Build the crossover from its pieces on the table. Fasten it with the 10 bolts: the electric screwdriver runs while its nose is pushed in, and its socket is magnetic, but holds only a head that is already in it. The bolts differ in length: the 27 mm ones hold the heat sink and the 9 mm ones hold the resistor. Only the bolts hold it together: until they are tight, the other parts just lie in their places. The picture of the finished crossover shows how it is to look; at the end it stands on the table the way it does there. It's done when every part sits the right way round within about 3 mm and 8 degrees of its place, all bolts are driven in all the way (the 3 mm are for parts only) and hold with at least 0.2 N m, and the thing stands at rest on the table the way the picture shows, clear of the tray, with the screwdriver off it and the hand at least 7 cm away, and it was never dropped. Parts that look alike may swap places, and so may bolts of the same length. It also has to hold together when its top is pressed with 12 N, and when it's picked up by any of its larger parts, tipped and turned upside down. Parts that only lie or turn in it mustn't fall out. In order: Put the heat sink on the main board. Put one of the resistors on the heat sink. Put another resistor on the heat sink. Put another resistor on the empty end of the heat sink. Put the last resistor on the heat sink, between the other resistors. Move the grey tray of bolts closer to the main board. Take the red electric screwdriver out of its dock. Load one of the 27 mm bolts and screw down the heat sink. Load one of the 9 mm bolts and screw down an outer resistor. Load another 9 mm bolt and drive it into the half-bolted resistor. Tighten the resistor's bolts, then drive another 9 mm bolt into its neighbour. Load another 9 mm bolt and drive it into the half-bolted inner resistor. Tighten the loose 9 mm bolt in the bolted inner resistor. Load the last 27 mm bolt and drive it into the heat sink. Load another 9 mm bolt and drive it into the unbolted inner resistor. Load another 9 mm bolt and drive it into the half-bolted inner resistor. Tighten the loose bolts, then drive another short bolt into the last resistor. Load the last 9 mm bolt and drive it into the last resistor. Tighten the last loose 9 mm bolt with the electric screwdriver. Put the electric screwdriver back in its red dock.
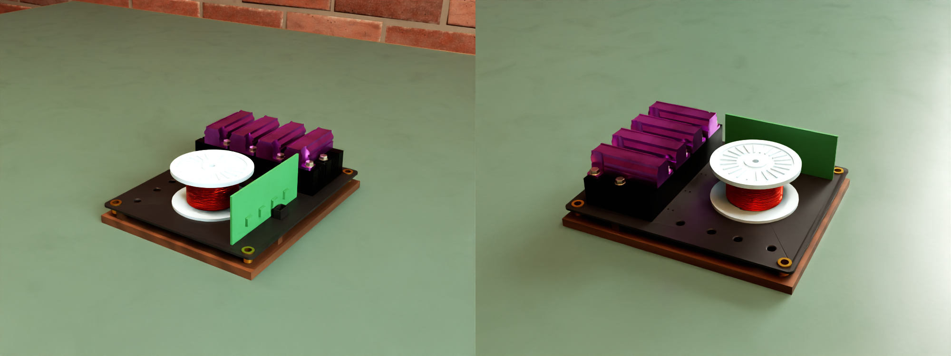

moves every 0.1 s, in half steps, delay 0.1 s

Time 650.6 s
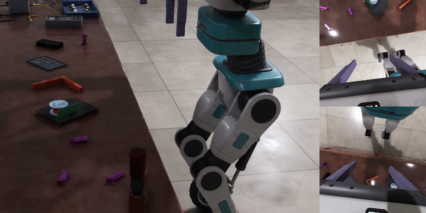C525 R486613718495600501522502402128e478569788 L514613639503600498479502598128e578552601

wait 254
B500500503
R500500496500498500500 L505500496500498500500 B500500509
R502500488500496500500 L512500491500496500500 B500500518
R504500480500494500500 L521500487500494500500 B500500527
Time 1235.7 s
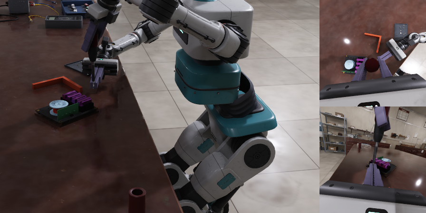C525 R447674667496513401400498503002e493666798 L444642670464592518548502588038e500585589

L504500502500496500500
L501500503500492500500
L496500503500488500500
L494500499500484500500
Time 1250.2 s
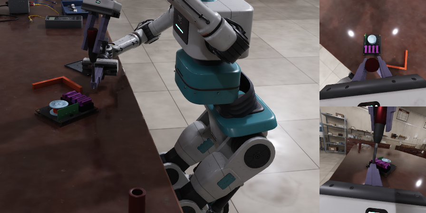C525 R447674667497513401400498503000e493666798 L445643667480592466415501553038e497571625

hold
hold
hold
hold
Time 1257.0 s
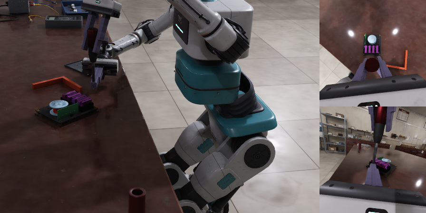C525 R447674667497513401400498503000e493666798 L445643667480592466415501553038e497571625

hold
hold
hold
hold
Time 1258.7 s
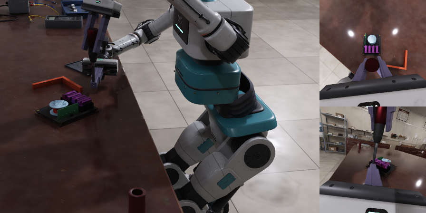C525 R447674667497513401400498503000e493666798 L445643667480592466415501553038e497571625

hold
hold
hold
hold
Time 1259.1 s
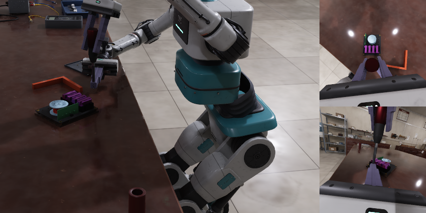C525 R447674667497513401400498503000e493666798 L445643667480592466415501553038e497571625

hold
hold
hold
hold
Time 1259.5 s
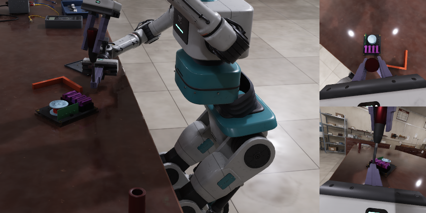C525 R447674667496513401400498503000e493666798 L445643667480592466415501553038e497571625

hold
hold
hold
hold
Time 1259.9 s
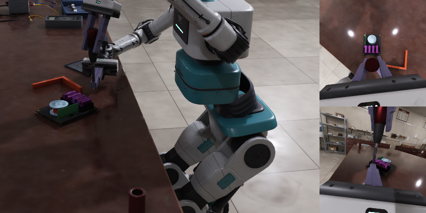C525 R447674667497513401400498503000e493666798 L445643667480592466415501553038e497571625

hold
hold
hold
hold
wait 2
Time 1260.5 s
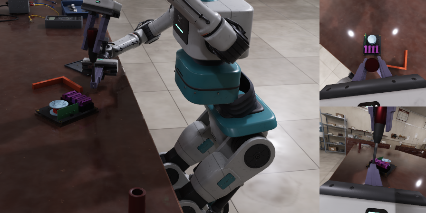C525 R447674667497513401400498503000e493666798 L445643667480592466415501553038e497571625

hold
hold
hold
hold
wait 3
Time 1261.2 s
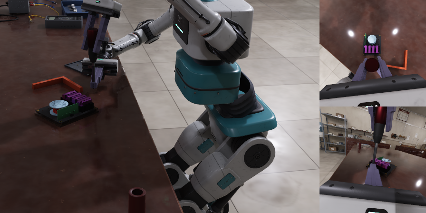C525 R447674667497513401400498503000e493666798 L445643667480592466415501553038e497571625

hold
hold
hold
hold
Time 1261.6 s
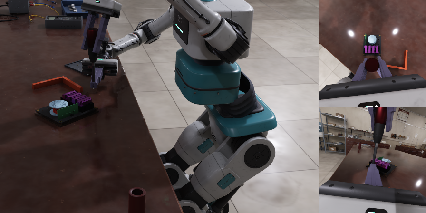C525 R447674667497513401400498503000e493666798 L445643667480592466415501553038e497571625

hold
hold
hold
hold
hold
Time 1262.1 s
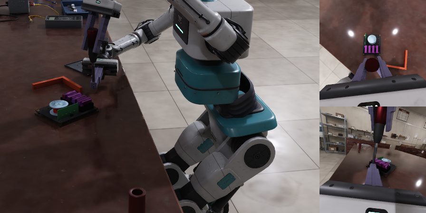C525 R447674667497513401400498503000e493666798 L445643667480592466415501553038e497571625

hold
hold
hold
hold
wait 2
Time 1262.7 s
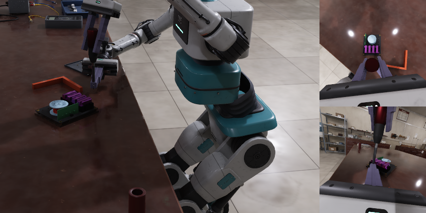C525 R447674667497513401400498503000e493666798 L445643667480592466415501553038e497571625

hold
hold
hold
hold
hold
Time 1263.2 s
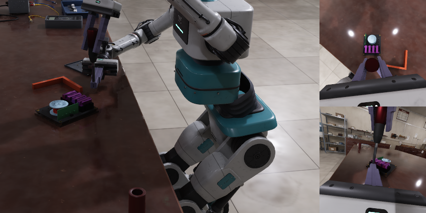C525 R447674667496513401400498503000e493666798 L445643667480592466415502553038e497571625

hold
hold
hold
hold
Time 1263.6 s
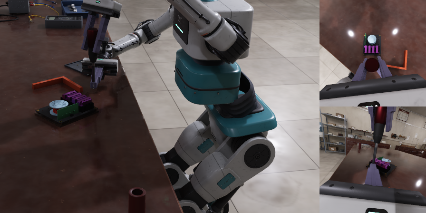C525 R447674667497513401400498503000e493666798 L445643667480592466415501553038e497571625

hold
hold
hold
hold
hold
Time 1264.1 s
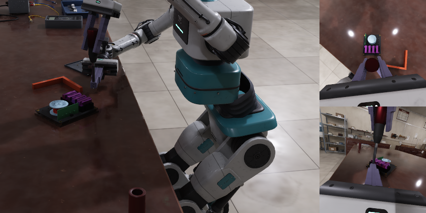C525 R447674667497513401400498503000e493666798 L445643667480592466415501553038e497571625

hold
hold
hold
hold
hold
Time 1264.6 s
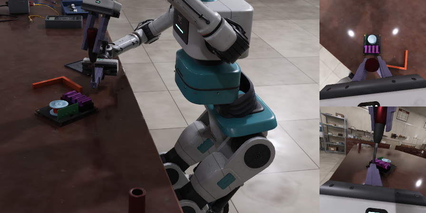C525 R447674667497513401400498503000e493666798 L445643667480592466415502553038e497571625

hold
hold
hold
hold
hold
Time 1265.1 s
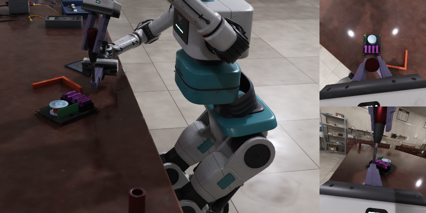C525 R447674667497513401400498503000e493666798 L445643667480592466415501553038e497571625

hold
hold
hold
hold
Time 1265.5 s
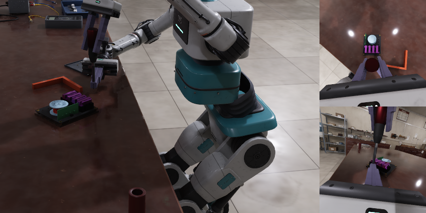C525 R447674667497513401400498503000e493666798 L445643667480592466415501553038e497571625

hold
hold
R500500500500500500514
R500500500500500500509
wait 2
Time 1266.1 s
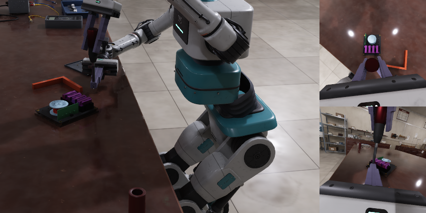C525 R447674667497513401400498503000e493666798 L445643667480592466415501553038e497571625

hold
hold
hold
hold
hold
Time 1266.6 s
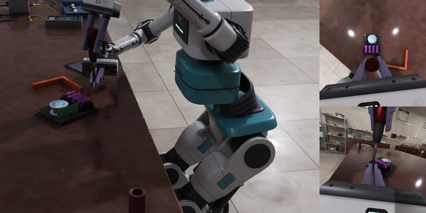C525 R447674667497513401400498503008e493666798 L445643667481592466415502553038e497571625

hold
L500498500499500502500
hold
hold
hold
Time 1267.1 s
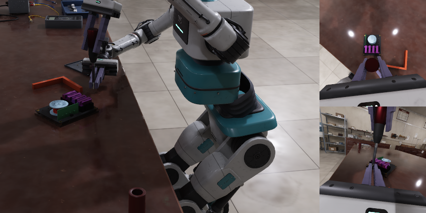C525 R447674667497513401400498503008e493666798 L445643667480592466415501553038e497571625

hold
hold
hold
hold
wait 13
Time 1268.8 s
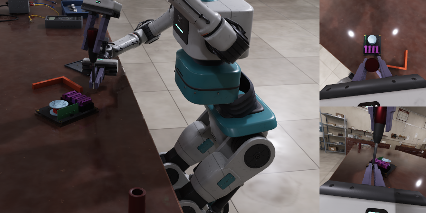C525 R447674667497513401400498503008e493666798 L445643667480592466415501553038e497571625

hold
hold
hold
hold
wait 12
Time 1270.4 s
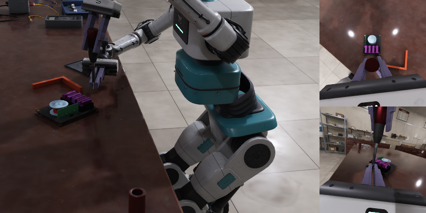C525 R447674667497513401400498503008e493666798 L445643667480592466415501553038e497571625

hold
hold
hold
hold
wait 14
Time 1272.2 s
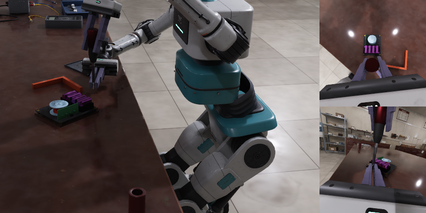C525 R447674667497513401400498503008e493666798 L445643667480592466415501553038e497571625

hold
hold
hold
hold
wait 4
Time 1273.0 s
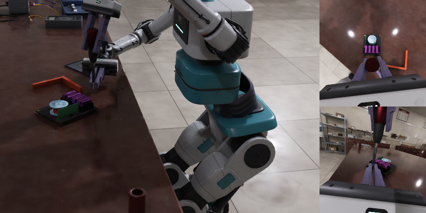C525 R447674667497513401400498503008e493666798 L445643667480592466415501553038e497571625

hold
hold
hold
hold
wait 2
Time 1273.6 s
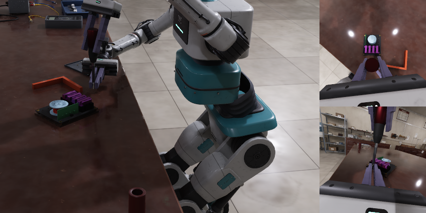C525 R447674667497513401400498503008e493666798 L445643667480592466415501553038e497571625

hold
hold
hold
hold
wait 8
